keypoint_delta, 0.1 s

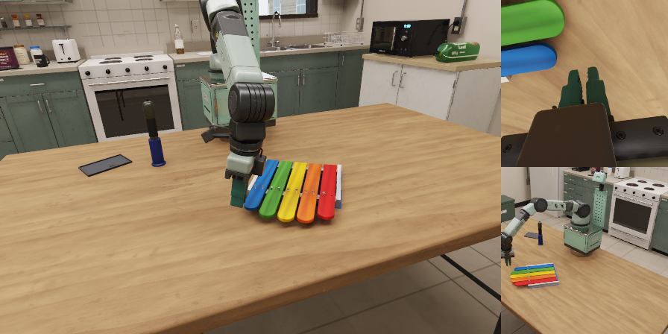R -41 361 590, -16 99 4, -24 0 -97, 10. Camera 431, -2 43 90, 100 4 0

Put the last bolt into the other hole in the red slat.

R475499496510500503501500506
